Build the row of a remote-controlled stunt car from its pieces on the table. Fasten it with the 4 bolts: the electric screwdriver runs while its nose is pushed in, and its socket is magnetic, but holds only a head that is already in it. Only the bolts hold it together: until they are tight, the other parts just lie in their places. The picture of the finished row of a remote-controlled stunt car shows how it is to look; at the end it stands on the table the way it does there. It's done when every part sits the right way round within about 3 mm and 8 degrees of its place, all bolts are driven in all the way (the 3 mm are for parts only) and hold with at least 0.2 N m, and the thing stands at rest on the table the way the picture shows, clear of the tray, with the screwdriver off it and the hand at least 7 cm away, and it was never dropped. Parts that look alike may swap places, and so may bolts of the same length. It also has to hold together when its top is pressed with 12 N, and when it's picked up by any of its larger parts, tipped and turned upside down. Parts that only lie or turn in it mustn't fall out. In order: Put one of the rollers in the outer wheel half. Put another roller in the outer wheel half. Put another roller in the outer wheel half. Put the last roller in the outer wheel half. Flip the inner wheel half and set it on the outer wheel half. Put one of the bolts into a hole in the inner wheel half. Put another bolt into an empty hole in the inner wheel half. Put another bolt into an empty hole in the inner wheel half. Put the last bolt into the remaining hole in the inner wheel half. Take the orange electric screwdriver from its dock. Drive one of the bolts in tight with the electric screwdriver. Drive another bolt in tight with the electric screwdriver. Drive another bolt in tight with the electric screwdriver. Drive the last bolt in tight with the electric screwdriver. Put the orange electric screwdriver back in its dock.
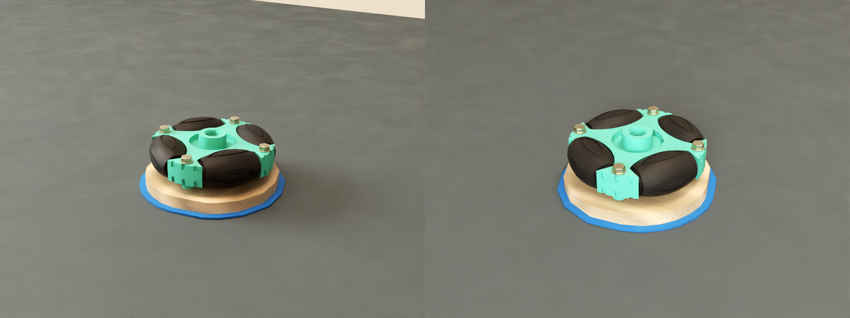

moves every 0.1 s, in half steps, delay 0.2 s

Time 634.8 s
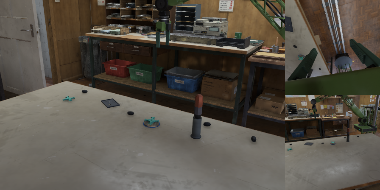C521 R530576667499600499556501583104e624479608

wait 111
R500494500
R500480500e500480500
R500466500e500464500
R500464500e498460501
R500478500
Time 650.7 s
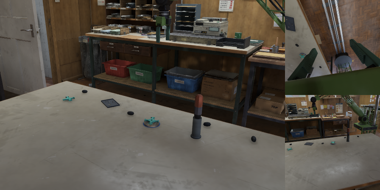C521 R530568666499600499556501583104e623473607

B520500525
B526499531
B531498536
B535497542
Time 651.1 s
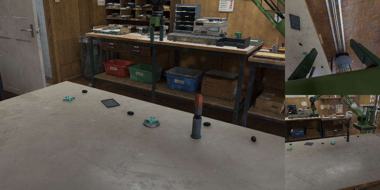C521 R515568656499600499551501586104e611473604

B540496547
B545494551
B549490555
B553488560
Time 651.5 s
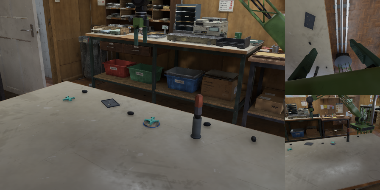C521 R488568635499600499539501592104e589473596

B557485563
B559480566
B561477568
B563473570
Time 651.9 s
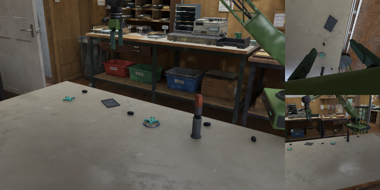C521 R455569604499600499521501598104e561473585

B563468572
B562464573
B560461573
B557457573
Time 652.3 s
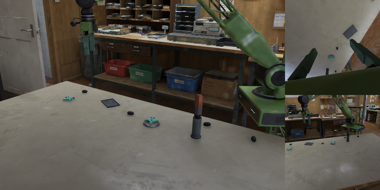C521 R427569568499600499499501600104e534473572

B554454573
B551453571
B546452569
B541452567
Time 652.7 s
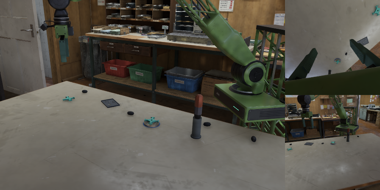C521 R410568531499600499477501597104e514473560

B537453565
B532454562
B527456557
B522459553
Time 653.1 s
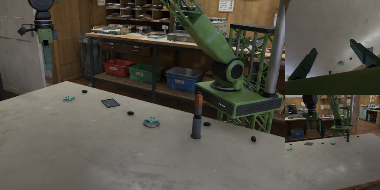C521 R406569499500600499457501590104e503473550

B518463549
B516467544
B512470539
B509474533
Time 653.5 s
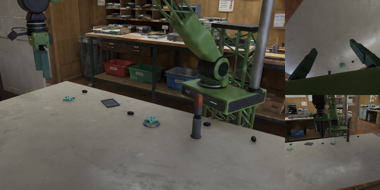C521 R411568477500600499443501582104e499473543

B508479527
B505484522
B503489516
B502493509
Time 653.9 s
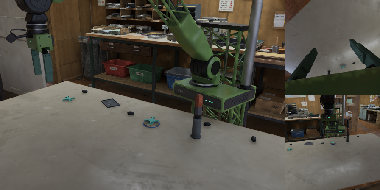C521 R416569465500600499436501576104e498473540

B501497504
B501497504
B501493509
B503488516
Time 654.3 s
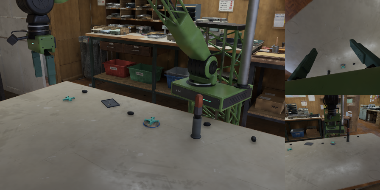C521 R418568462500600499434501575104e498473539

B505482522
B505477528
B505472534
B506467540
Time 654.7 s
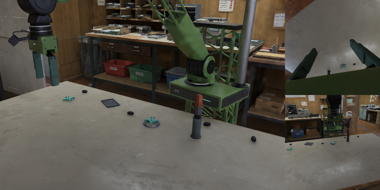C521 R423569456500600499430501571104e498473537

B506462546
B505457550
B504452554
B502447559
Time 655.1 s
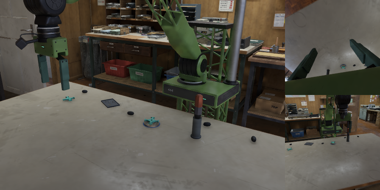C521 R435569445500600499421501561104e499473535

B500443563
B497439565
B494436568
B490433571
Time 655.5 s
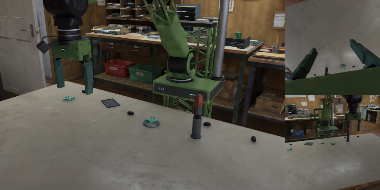C521 R455569435501600499411501546104e501473536

B486432572
B482431573
B477432574
B474433574
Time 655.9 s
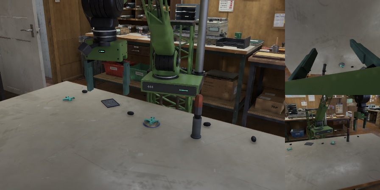C521 R481568435501600499403501525104e505473545

B471435573
B467439572
B465443571
B464447569
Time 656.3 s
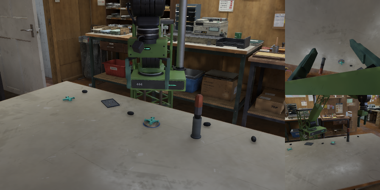C521 R510569447501600499400501503104e509473560

B463451566
B463456563
B464462559
B465467555
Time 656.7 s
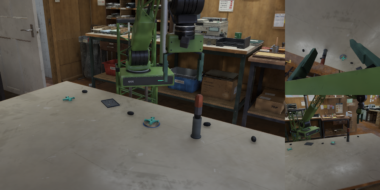C521 R539568469501600499402501482104e515473580

B467472551
B470476546
B474480541
B477484535
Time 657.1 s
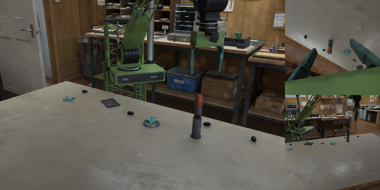C521 R561568494501600499406501466104e519473598

B481488529
B485491523
B489493517
B493496511
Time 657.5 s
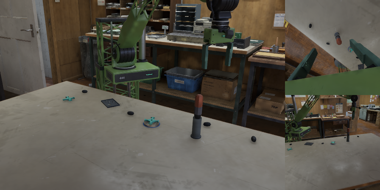C521 R574568511501600500410501456104e522473609

hold
hold
hold
hold
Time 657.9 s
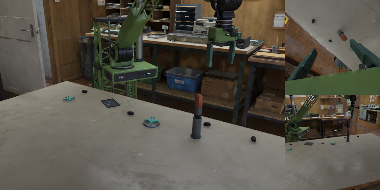C521 R578568516501600500411501454104e522473612

hold
hold
hold
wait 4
R500500500500500500460
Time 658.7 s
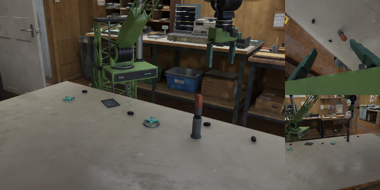C521 R577568516501600500411501454104e522473612

R504506500500502500460
R508512497500502500460
R512520497500504500460
R517528497500506500462
R528542496500510500500
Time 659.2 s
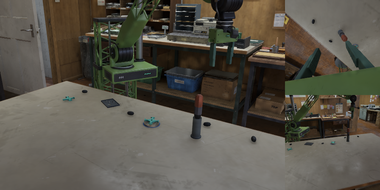C521 R579570515501600500411501455063e524474611

R537558496500514500500
R545570496500518500500
R549576495500520500500
R551580494500522500500
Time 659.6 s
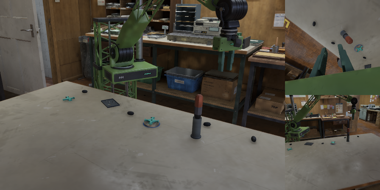C521 R585581515501600500407501463032e530481607

R552580493500524500500
R552578493499524498500
R551580494499524498500
R551580494500524500500
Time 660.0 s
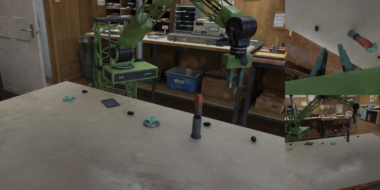C521 R597599514501600500402501480032e539493601

R552580493500524500500
R551580492497522499500
R551580492497522499500
R554582492500522500500
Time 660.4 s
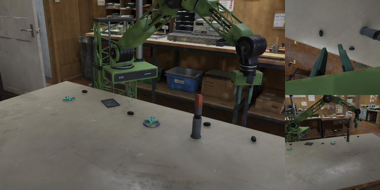C521 R608616513501600500400501499032e549507597

R552584493500520500500
R540572496499518498500
R527554498499514498500
R516538499499508498500
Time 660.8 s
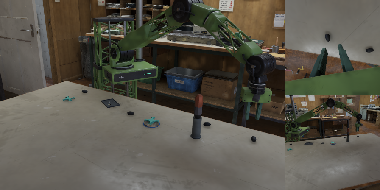C521 R620635511500600500401500515032e557522593

R510530501500504500500
R503520501500502500500
R500514500
hold
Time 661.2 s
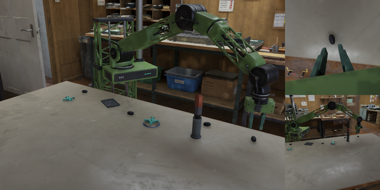C521 R623643511501600500402501521032e560528592

R500502500
hold
hold
hold
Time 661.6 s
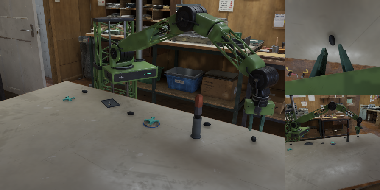C521 R623644511501600500402501521032e560528591

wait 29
R499502498
R499508494500502500500
R498518489502504499500
R498526489502506499500
R496530490502506499500
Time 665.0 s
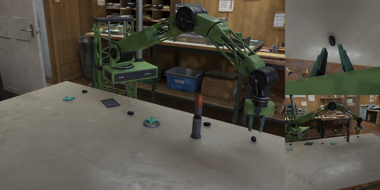C521 R623645510501600500402501522032e560530590

R497528495
R496524498
R498516501
R500512500
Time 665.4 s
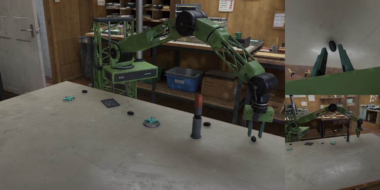C521 R622651509502600501403501525032e560534588

R500508500
hold
hold
R499500498501502502481
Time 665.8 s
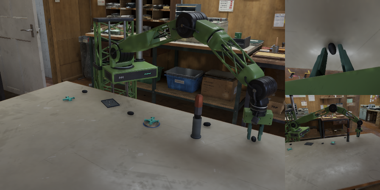C521 R622654509502600501403501525032e560535588

hold
R500502500500500500500
hold
hold
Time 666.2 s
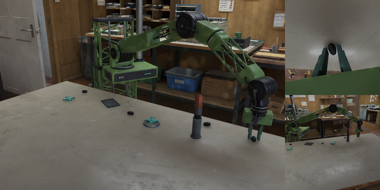C521 R622654508501600501403501526020e560536588

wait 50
R500498500
R500490500
R500482500
R497472502500496500500
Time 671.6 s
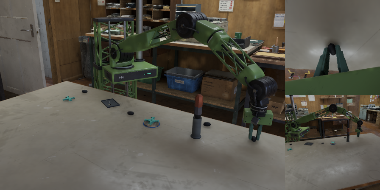C521 R622653509501600501403501525020e560535588

R490464506501494502500
R472460520500492504500
R453464534500488504500
R432474547501484506500
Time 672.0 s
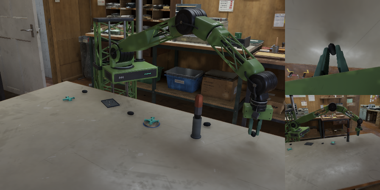C521 R619646511500600501402500521020e558528590

R416484554501482506500
R411492558503480508500
R411496558503480508500
R415500560504480507500
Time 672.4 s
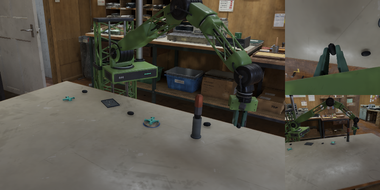C521 R601642522496600501400496508020e550510595

R416498562504480507500
R415494560504478510500
R413496557504478510500
R410498556505478508500
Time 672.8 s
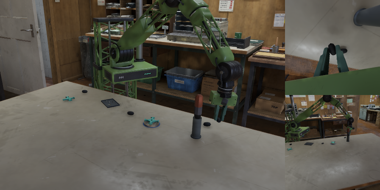C521 R582642535490599502401490492020e543497600

R407502555505478508500
R405500552505480508500
R404496546505480508500
R400496536505480508500
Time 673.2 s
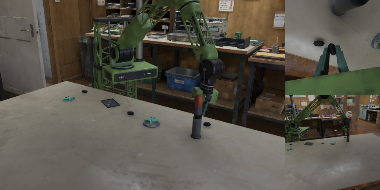C521 R562641546484599502404485475020e535487604

R399496527505480508500
R396496515507480507500
R397494505506480506500
R397498501504482507500
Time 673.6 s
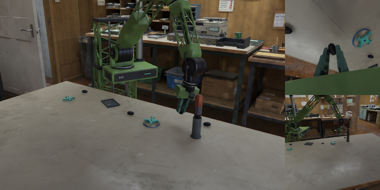C521 R539640552478598503410481460020e524481604

R400504501504482507500
R416508501504486507500
R433512502503490505500
R459518502502492503500
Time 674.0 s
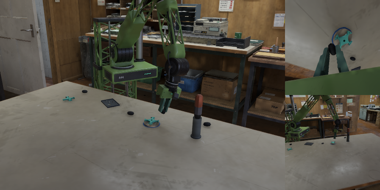C521 R518641552474596503417479448020e513478601

R478520499
R493518500
R496514500
hold
